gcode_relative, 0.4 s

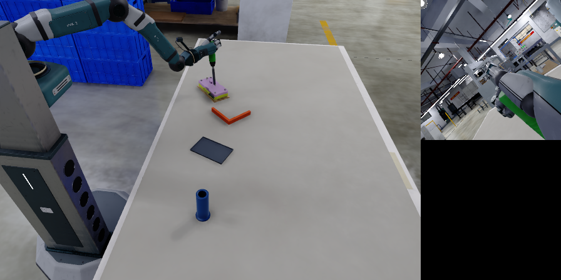R 615 -570 1003, 98 -21 0, -20 -96 20, 0, tips 67 95 79, 22 46 79, 5 45 77. Base. Camera -728 -731 1551, 74 10 -66, 13 -99 0

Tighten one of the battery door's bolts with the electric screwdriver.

G91 G1 X-2.0 Y-2.8 Z-0.3
